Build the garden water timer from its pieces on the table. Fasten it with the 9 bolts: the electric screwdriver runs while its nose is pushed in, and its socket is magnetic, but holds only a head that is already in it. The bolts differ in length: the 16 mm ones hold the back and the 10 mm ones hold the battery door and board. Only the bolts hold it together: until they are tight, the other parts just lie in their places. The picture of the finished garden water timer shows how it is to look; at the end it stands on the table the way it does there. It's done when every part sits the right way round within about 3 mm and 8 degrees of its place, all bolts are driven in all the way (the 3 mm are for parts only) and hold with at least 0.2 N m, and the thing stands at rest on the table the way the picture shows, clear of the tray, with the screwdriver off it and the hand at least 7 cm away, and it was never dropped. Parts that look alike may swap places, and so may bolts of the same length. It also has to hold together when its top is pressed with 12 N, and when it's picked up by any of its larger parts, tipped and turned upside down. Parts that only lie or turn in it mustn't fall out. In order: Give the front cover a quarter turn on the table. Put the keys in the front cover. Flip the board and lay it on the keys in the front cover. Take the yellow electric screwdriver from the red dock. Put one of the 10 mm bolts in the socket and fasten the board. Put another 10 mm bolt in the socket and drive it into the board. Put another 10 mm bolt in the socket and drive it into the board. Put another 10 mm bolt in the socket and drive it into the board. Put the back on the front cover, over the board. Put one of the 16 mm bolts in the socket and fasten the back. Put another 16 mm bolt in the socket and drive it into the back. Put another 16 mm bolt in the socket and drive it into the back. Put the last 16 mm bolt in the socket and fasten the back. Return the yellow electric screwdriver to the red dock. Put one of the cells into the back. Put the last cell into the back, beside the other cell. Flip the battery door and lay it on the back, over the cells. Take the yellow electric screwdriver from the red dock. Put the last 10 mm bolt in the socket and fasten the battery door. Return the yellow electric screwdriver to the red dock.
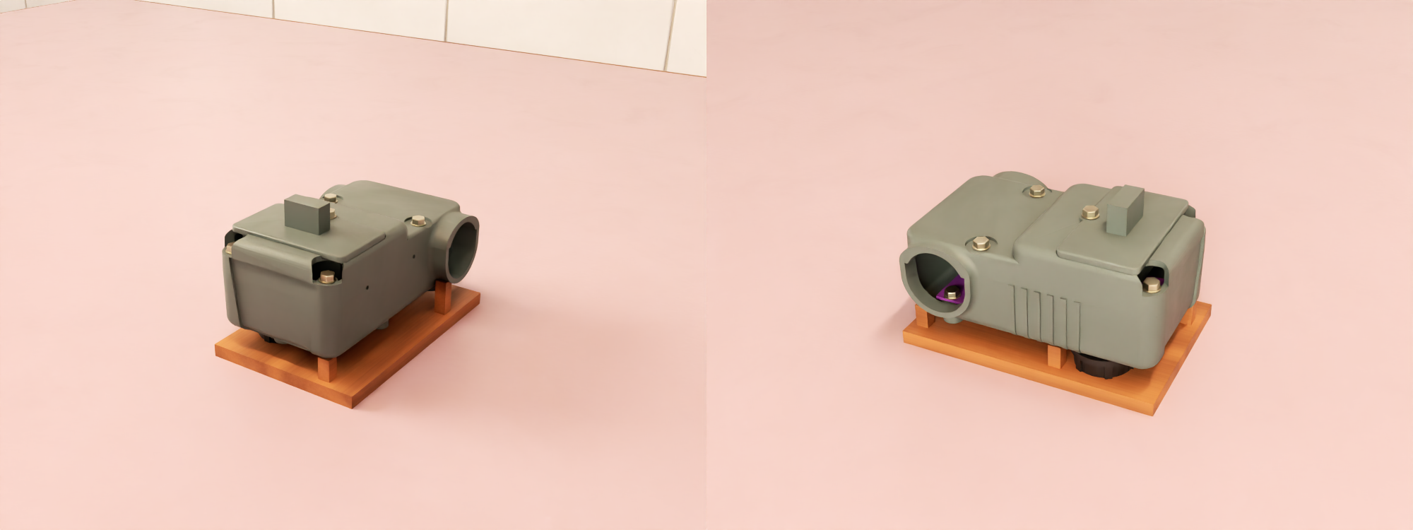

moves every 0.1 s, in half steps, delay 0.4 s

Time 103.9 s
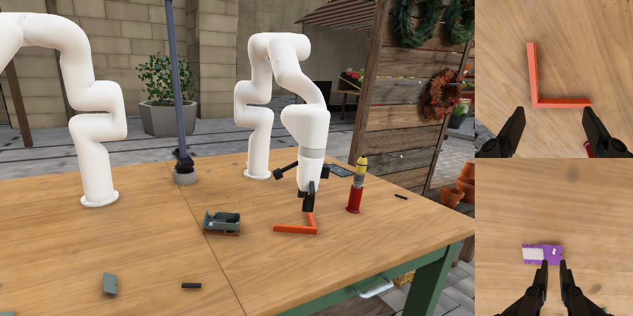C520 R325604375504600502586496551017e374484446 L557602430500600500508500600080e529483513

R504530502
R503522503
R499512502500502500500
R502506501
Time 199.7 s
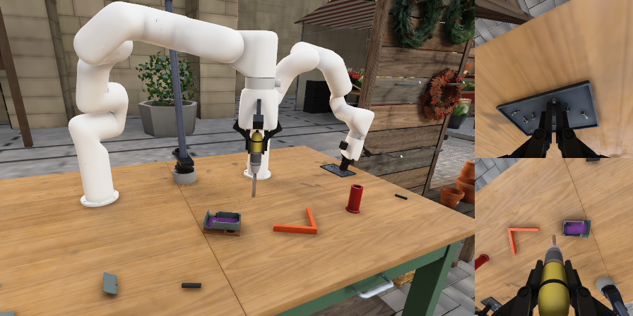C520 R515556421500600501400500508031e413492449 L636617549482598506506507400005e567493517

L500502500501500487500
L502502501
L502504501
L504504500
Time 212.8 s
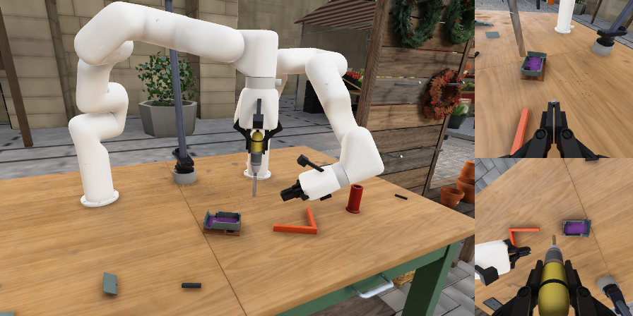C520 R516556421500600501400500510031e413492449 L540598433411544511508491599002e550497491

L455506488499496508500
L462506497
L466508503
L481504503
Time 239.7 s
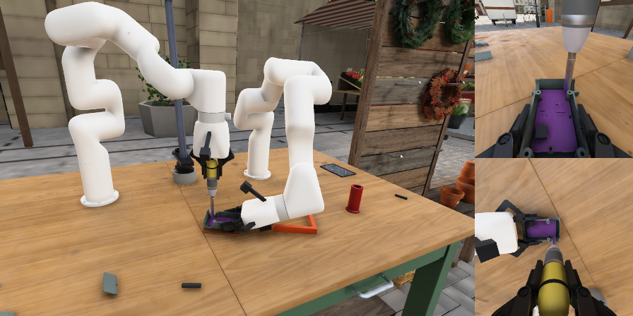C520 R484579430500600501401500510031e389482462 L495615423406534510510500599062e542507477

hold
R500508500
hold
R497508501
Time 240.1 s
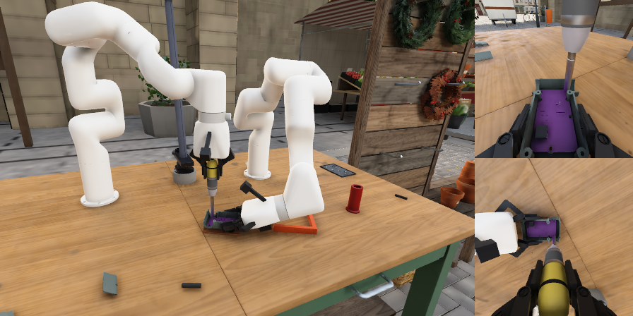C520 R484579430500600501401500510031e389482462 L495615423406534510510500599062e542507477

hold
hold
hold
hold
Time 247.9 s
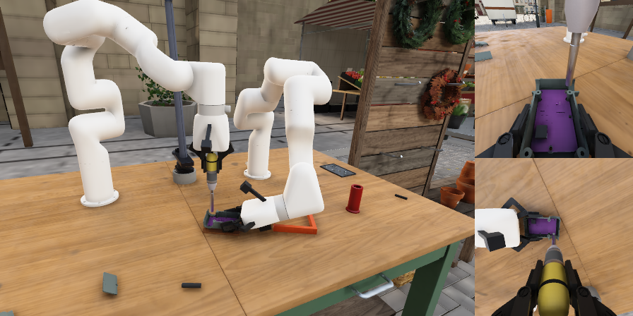C520 R484573430500600501400500506031e387481464 L495615423406534510510499599062e542507477

R515414495 L502498501
R528408495500502500500 L516494498
R543400492 L534490497
R553408488501502503500 L553488492
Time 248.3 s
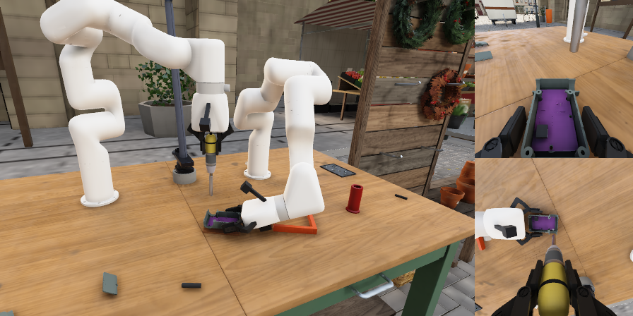C520 R483558430500600501400500506031e384481466 L495615423406534510510500599078e542507477

R564428482 L561484493500500500500
R575480477500504500500 L565482495
R580526475 L566480498500500496497
R569566481500502500500 L570478510498502488500
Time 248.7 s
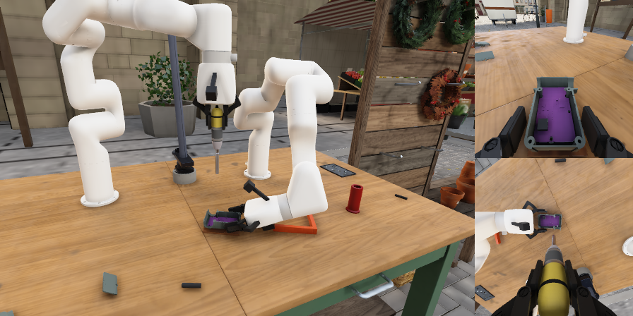C520 R489539429501600501400501507031e388482463 L499614422406534510510500599078e543507478

R556582487 L582474522498502480493
R545586491501502498500 L592474530501500472500
R534582493 L592474535501500466496
R523558492 L596476541501502466500
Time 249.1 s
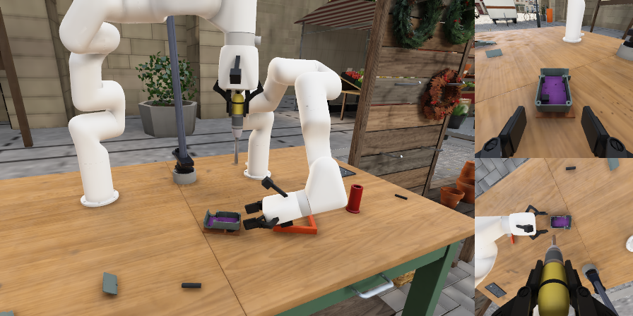C520 R504533425500600501400499509031e404487454 L512610422407535509510500600078e547506480

R515536495 L600476545501502466496
R506512496 L597478548501500466500
R501504498 L599476548502498464497
L596482551503498467500
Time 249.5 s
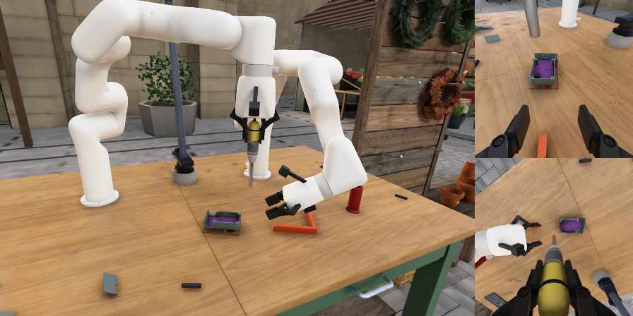C520 R514550422499600502401499510031e412491449 L531605428415552509510498600066e547498489

L594488555503498468496
L590488560503496468500
L588486563503496468496
L587490565503496468500
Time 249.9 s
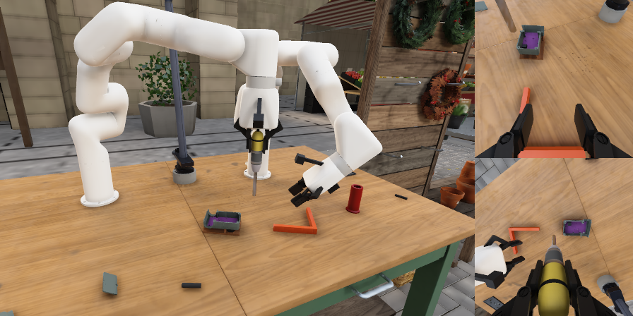C520 R516555422500600501401500510031e413492449 L552600438431572509508495600058e545490500

L589494568504494469496
L582496572504492471500
L583494576503490473496
L581496580502490475500
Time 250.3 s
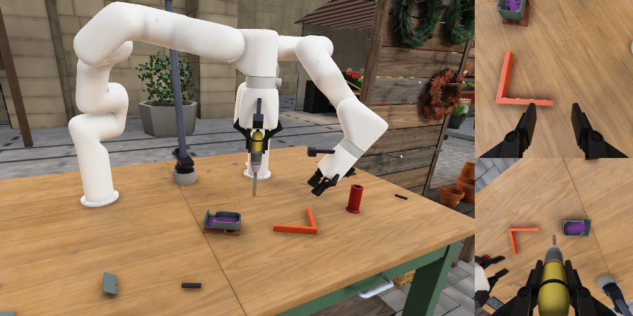C520 R516555421500600501401500510031e413492449 L571597450448585509503492600049e542485510

R500498500 L578498578502490475496
L576500582503490477500
L575502584503488477496
L568506585502486479500
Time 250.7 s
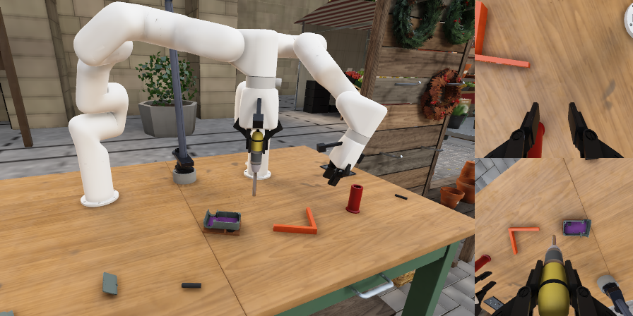C520 R516555421500600501401500510031e413492449 L590595466467594508495490599040e540483520

L564506586500486480496
L561508587502486481500
L559510586501486483496
L555514591500484485500
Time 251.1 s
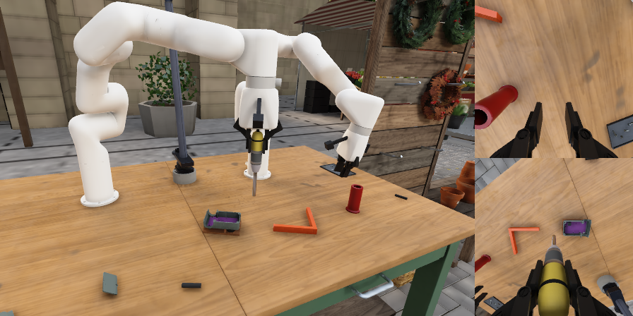C520 R516555421500600501401500510031e413492449 L606595483482598507485490598031e538482527

L554518597500482485497
L550520593499484487500
L549520595498482488496
L549524599498482488500
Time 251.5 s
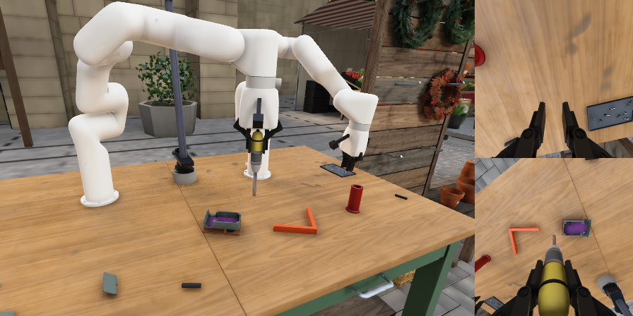C520 R516555421500600501401500510031e413492449 L619597502494600506474492596021e538481531

L548526596500482489497
L540528595499482491500
L535524582499484493500e545514471
L526518561500488496500
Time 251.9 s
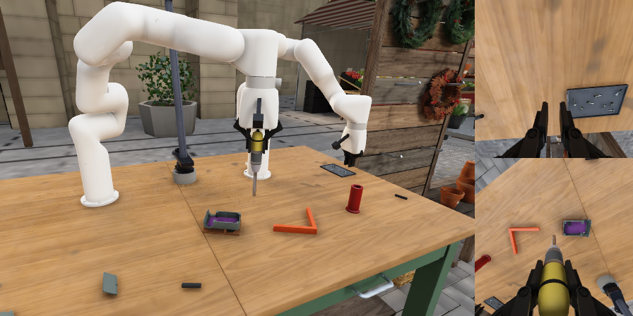C520 R516555421500600501401500510031e413492449 L630601522502600505461496592013e541482531

L516512533500494496500
L509504515
hold
L501500498500500500500
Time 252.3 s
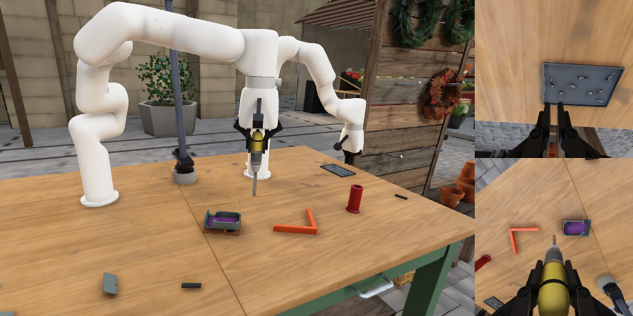C520 R516555421500600501401500510031e413492449 L639606542508600505449499586010e551485526

hold
hold
hold
hold
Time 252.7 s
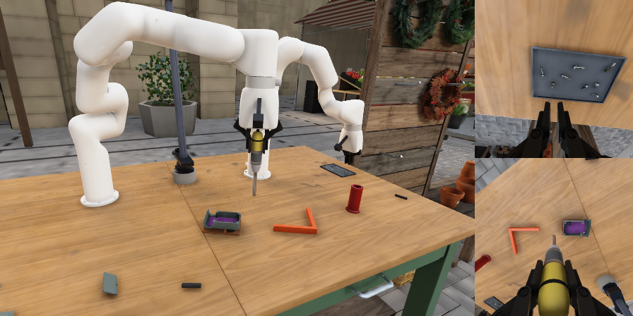C520 R516555421500600501401500510031e413492449 L641608547509599505447501585010e554486524

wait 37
L501510498500500496500
L499522497499502491500
L496526498499502491500
L502520501499502491500
L500518500499500491500
L499518497499500491500e508502508
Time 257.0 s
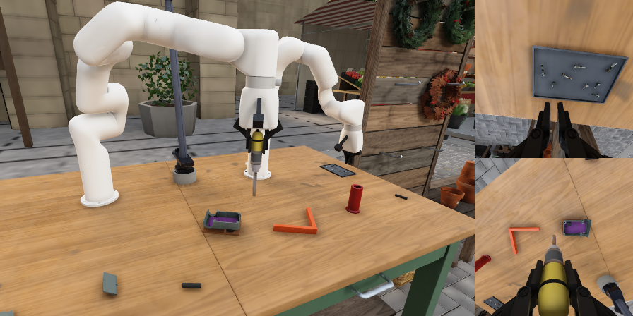C520 R516555421500600501401500510031e413492449 L641608547511599505447501585010e554486524

L501514498499502493500
L501512498
L501510498
L498510499e506502507
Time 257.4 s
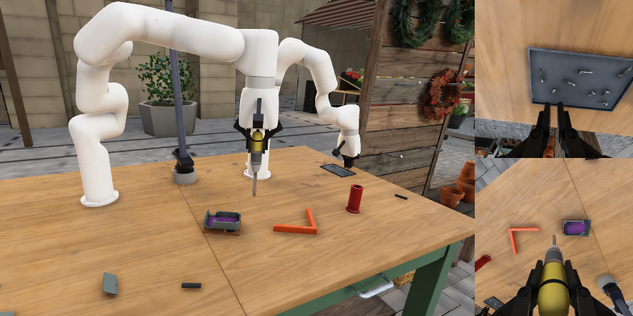C520 R516555421500600501401500510031e413492449 L641613546517599504448505585010e556487523

L499506497
hold
hold
L500500500500500500497
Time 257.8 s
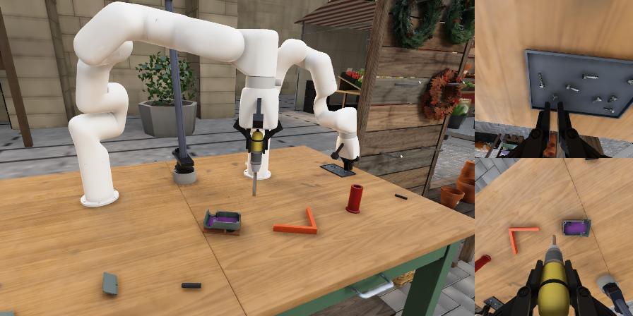C520 R516555421500600501401500510031e413492449 L641616546520598504449507586010e558487525

hold
hold
hold
hold
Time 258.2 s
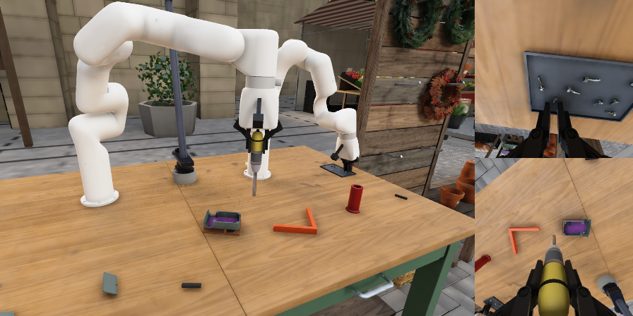C520 R516555421500600501401500510031e413492449 L641617546520598504449507586010e559487525

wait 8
L498500499
L494500498499498502500
L493500497496498505500
L493502495494500508500e498498514
L494502498493500510500
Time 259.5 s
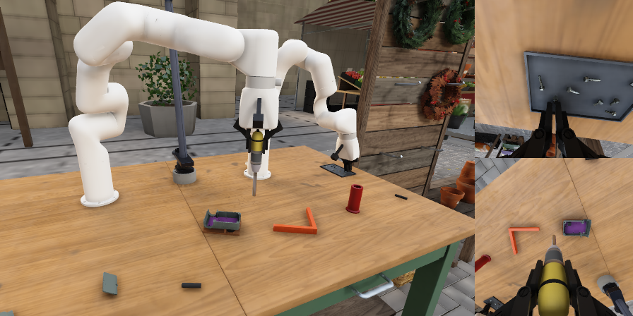C520 R516555421500600501401500510031e413492449 L641617546520598504449507586004e559488525

L496500498493500512500
L498500499493500512500
L498502499493500512500
L498502499494500508500
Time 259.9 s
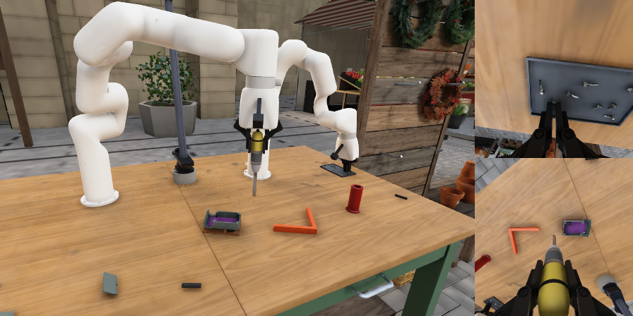C520 R516555421500600501401500510031e413492449 L639617545514599501448507585004e558487527

L497502501496500505500
L496504498498500504500
hold
L500502500
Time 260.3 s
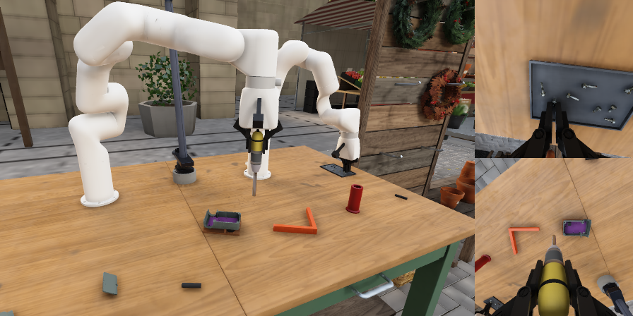C520 R516555421500600501401500510031e413492449 L639618545507600496447507585004e560488528

L500502500
hold
hold
hold
